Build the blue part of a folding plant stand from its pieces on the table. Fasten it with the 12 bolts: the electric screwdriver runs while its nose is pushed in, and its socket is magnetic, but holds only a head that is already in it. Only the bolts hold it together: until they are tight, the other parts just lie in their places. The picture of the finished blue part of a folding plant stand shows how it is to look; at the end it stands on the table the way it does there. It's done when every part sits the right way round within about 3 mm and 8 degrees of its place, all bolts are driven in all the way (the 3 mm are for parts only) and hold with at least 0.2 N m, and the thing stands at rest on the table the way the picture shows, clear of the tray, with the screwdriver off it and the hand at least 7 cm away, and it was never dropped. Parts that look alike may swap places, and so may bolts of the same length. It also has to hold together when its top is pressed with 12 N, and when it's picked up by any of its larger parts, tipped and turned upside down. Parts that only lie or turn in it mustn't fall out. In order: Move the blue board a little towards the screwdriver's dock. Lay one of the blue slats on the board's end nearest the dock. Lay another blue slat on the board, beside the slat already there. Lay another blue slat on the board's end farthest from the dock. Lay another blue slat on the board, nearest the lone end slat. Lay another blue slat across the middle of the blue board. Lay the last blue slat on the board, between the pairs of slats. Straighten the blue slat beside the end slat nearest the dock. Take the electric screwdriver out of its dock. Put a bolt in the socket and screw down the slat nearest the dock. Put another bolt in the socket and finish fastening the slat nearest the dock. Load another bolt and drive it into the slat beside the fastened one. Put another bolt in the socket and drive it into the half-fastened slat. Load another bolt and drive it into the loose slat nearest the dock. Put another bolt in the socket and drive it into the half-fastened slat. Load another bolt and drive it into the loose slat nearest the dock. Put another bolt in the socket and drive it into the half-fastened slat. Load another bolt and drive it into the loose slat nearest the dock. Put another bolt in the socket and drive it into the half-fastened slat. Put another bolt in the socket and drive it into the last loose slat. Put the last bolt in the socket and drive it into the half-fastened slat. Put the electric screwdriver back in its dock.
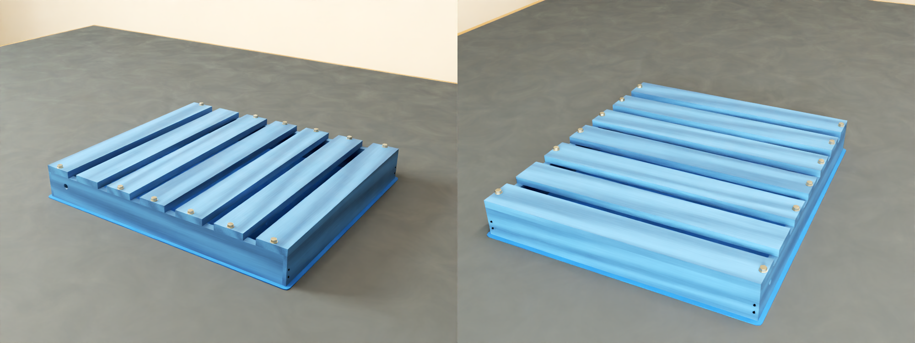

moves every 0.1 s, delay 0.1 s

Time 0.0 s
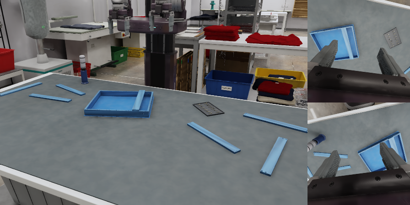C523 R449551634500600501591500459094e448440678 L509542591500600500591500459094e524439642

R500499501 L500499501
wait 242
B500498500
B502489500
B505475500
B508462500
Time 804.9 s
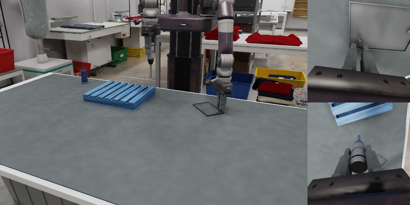C523 R495565563499600499548501588033e494457612 L580628538501600500476500597015e579507569

L490501497500492500500
L488502496499490500500
L487502496499489500500
L488503496500489500500
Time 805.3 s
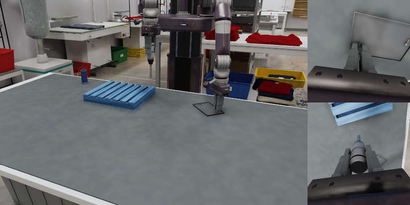C523 R495565563499600499548501588033e494457612 L576629536501600500462501592010e576509568

L491504497500492500500
L495504499499496500500
L497503500
L499502501500500500500
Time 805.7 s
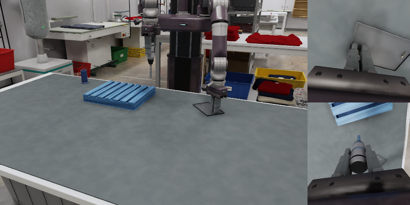C523 R495565563499600499548501588033e494457612 L573631535501600499455501589010e574512568

L500501501
L500500501
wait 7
L500498501
hold
hold
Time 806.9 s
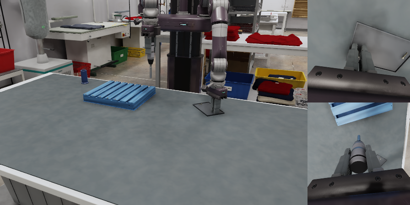C523 R495565563499600499548501588033e494457612 L573632535501600500455501589010e574513568

L499499501500500500490
hold
hold
hold
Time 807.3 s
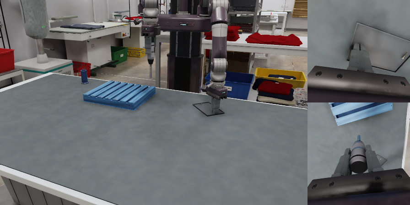C523 R495565563499600499548501588033e494457612 L573632535501600500455500589002e574513568

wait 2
L500498502
L500495502
L499492501
L499488501
L499486502
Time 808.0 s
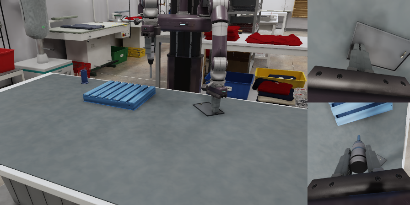C523 R495565563499600499548501588033e494457612 L573630535501600500455500589002e574510568

L500488502
L500492501
L500495501
hold
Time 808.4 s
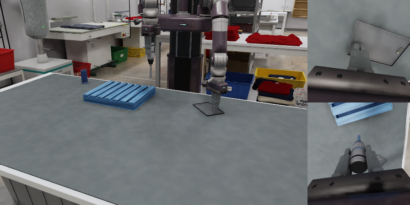C523 R495565563499600499548501588033e494457612 L573626535501600500455501589002e574506568

L499499501
hold
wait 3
L499498502499501500500
L497498502497504500500
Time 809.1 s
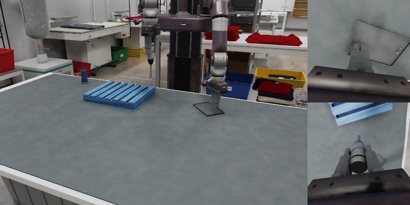C523 R495565563499600499548501588033e494457612 L573625535501600499455501589002e574506568

L494498503495508500500
L492496504494512500500
L489495504492516500500
L486495505489519500500
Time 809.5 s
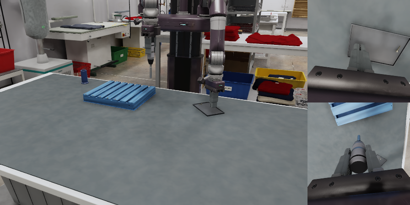C523 R495565563499600499548501588033e494457612 L569624536500599490472510596002e572503570

L484495506488521499500e492496516
L484495505488522498500e493504531
L483495506487523497500e496511545
L483494508487522497500e498513549
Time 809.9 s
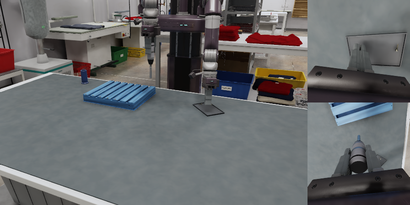C523 R495565563499600500548501588033e494459613 L562623538496596472506528596002e569504583

Re499499498 L484495509490518498500
L489496506492513498500
L492498504493511497500
L493500505494510497500
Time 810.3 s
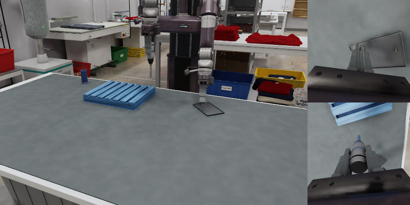C523 R495565563499600500548501588033e494458613 L557621540491591460529540587002e568506594

L490496505492512497500
L486494507489517496500e492495497
L484493508486520494500e491497496
Re499503500 L483494507485521494500e490500497
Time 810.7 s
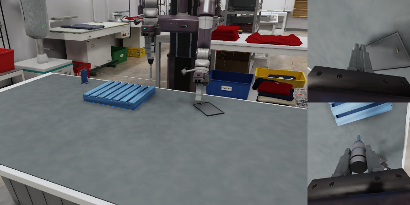C523 R495564563499600499548501588033e494457612 L552619542486585449551550569002e565504593

L483495507485520494500e491503497
L482493507485520494500e491504497
L482492507485519494500e491506496
L483494507484519493500e490509496
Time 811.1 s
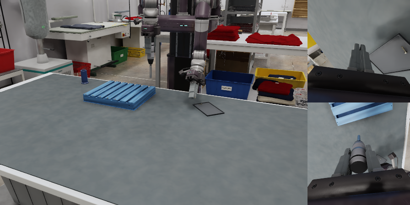C523 R495565563499600499548501588033e494458613 L544616545476573436573557538002e561505592

L483493507484518493500e490511496
L482493507483517493500e490512496
R500498501500499500500 L482493508482517493500
R500497501500496500500 L482493509482517493500
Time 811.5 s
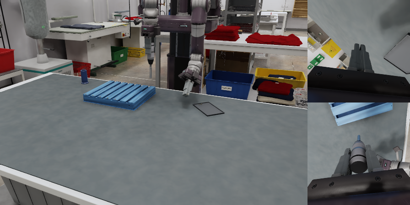C523 R495565563499600500547501588033e494458613 L536613548465559427585552502002e556511591

R502495501500492500500 L481492509481516492500
R504494501500489500500 L481492509480516492500
R509494499500485500500 L481491509479515492500
R517495497500482500500 L481491509479514492500
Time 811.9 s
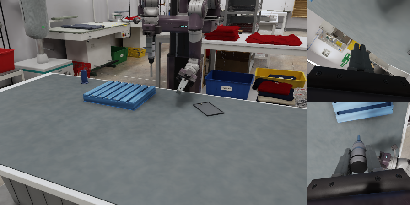C523 R497563562499600499531501595033e495458613 L527610551453541421587536467002e554518596

R525497495500481500500 L481491510479513492500
R532499493500482500500 L482491510479512493500
R535501492500484500500 L484492509481510494500
R533504493500487500500 L487494508484508495500
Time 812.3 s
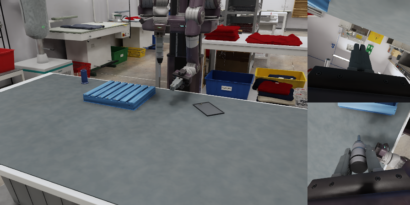C523 R510563559498600500504500600033e502461612 L519606555443522421582512444002e552526600

R526505495500491499500 L490495507488506496500
R517505497499495499500 L493496505492504498500
R509503499499497500500 L496498503496502499500
R503502501
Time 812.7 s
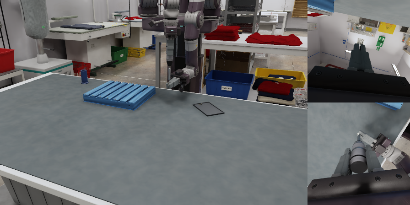C523 R519566557499600500494500600033e507465610 L516605557438514422578501438002e551529601

R500501502 L499499501
hold
hold
hold
R500498501
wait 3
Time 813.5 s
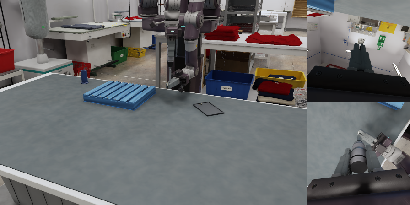C523 R519566557499600499494501600033e507465610 L516605557438514422578501438002e551529601

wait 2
R499499501
R497500501
R495501501
R493502502
R494502502
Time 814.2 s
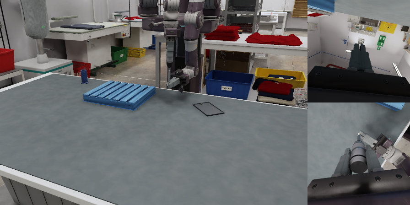C523 R517568557499600499494500600033e506465609 L516605557438514422578501438002e551529601

R496501501
R498500501
R500500501
R500500502
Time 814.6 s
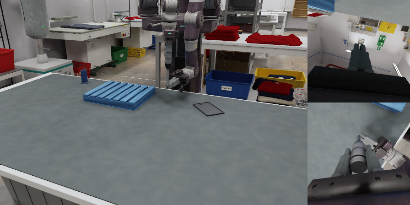C523 R516569557499600499494500600033e506466609 L516605557438514422578501438002e551529601

R500500502
hold
L500498501
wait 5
R500499501500507500500
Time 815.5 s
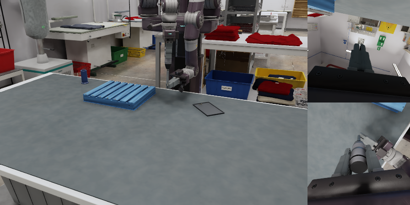C523 R516569557499600499494501600033e506466609 L516605557438514422578501438002e551529601

R500499501500516500500
R500499501500521499500
R500499501500522499500
R499498501500521500500
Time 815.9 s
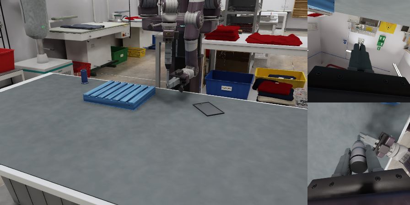C523 R516569557499600500519500598033e506467609 L516605557438514422578501438002e551529601

R499498502500521500500
R500498502499521500500
R500498501500521500500
R500497501500521500500
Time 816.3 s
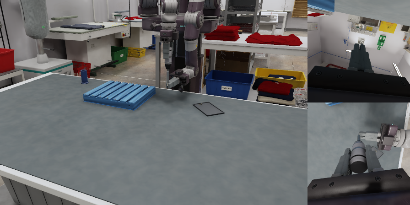C523 R516569557499600500550501587033e506467609 L516605557438513422578501438001e551529601

R500498501500521500500
R500498501500521500500
R500498502500521500500
R500497502499521500500
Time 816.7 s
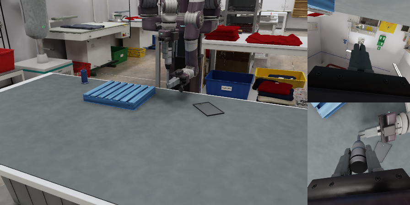C523 R516569557499600501573500569033e506467609 L516605557438514422578501438001e551529601

R500497502500521500500
R500498501500521500500
R500498501500520500500
R500498501500509500500
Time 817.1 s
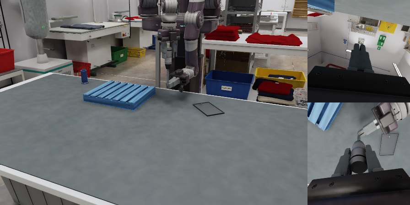C523 R516569557499600501593501538033e506467609 L516605557438514422578501438001e551529601

R500498502500495500500
R499498502500493500500
R499497502500497500500
hold
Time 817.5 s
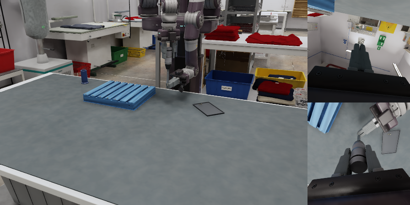C523 R516569557499600501592500539033e506467609 L516605557438514422578501438001e551529601

R500498501
hold
hold
hold
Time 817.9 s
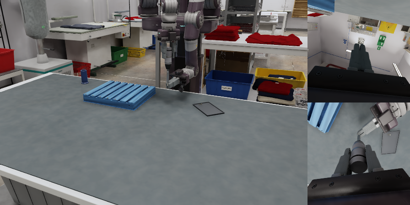C523 R516569557499600501592500539033e506467609 L516605557438514422578501438001e551529601

hold
hold
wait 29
L500499501500500500515
L500499501500500500511
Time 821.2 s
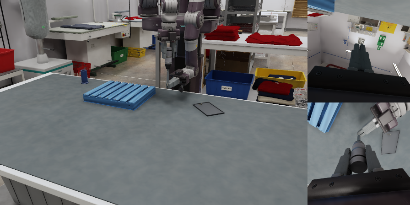C523 R516569557499600501592500539033e506467609 L516605557438514422578501438012e551529601

hold
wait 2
R500497502 L500499502
R500496502 L501499503
R500494501 L502499504
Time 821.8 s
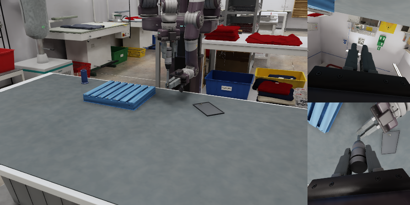C523 R516569557499600501592500539033e506466609 L516605557438514422578501438012e551529601

R500492501 L504499506
R498490502499499500500 L506499507501500500500e500499496
R495489503500498500500 L508499507503499501500
R488489504500495500500 L510500506508497502500
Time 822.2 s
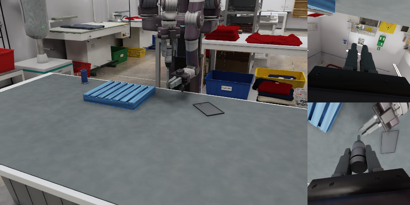C523 R516566557499600500591501540033e505464610 L519605559439515422579502438012e552528600

R481490506500491500500 L511502504512495503500e498489493
R474492511500487500500 L513504502517493505500
R468495515500485500500 L515506500521490506500e498483488
R469499521501484500500e483490509 L516507500522488506500
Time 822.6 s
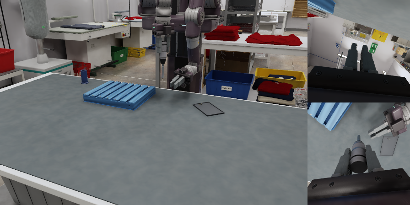C523 R506563561500600500584500554033e499458612 L524607560444528422583520448012e551522596

R474503528501484500500 L515506499522488506500
R482509536501486501500 L516506500521487506500
R491511540500487501500 L516505499521486507500
R498515543500489500500 L516506500520485507500
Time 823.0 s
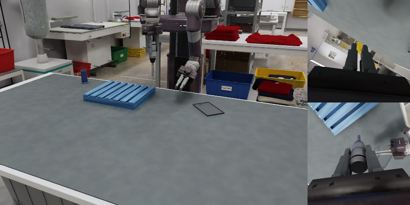C523 R496566573499600500569500572033e494454618 L531610560455549425587542475012e552513592

R501516545501490500500 L516505500520484506500
R502516546501490500500 L515505500519483505500
R502516545501490500500 L515505500519483505500
R501516540501492500500 L515506501519482506500
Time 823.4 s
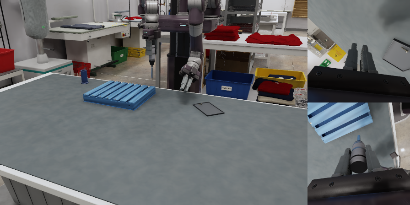C523 R497574593499600500556500583033e495453621 L538613559467567434584552511012e553505589

R501515534501494500500 L516506500518481505500
R500514525501495500500 L516505500517480505500
R500513516500496500500 L515504501517479505500
R500512509 L515504501517479504500
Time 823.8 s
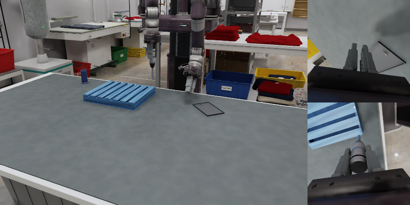C523 R497580605499600501549500587033e496455620 L545615559477580444573552545012e555500586

R500509504 L515505502517478504500
R500505502 L515504502516478504500
R501502501 L514503501515478503500
R501501501 L513503501515478502500
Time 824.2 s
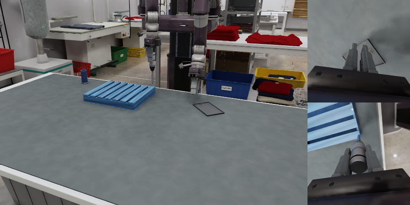C523 R497585607500600500548500588033e496459618 L552618559488592463545538581012e559495581

L513503502514479502500
L513503502514478501500
L513503501513478500500
L513503501512479500500
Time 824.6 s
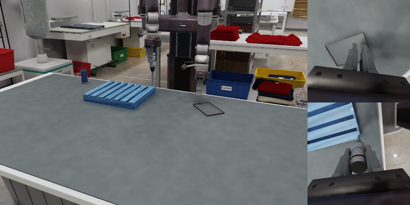C523 R497586607499600500548500588033e496460618 L558620560496598482513519597012e563494577

L511504502511481499500
L509506502509485499500e503506482
L507508502507488499500e500507475
L505509502504492499500
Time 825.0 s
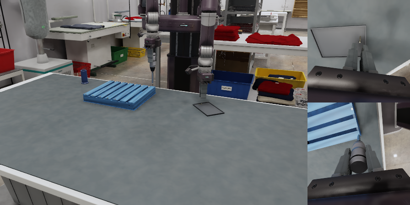C523 R497586607499600500548500588033e496460618 L563623560499600497486503599012e565497570

L502509502501496499500
L501506502500499499500
L500504502
hold
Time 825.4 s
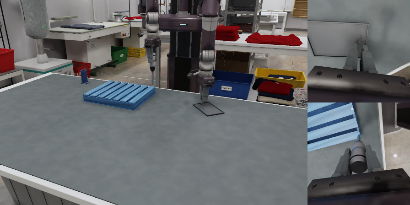C523 R497586607499600500548500588033e496460618 L564627560501600500481500598012e565500567

hold
hold
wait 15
R500500502
R500501503
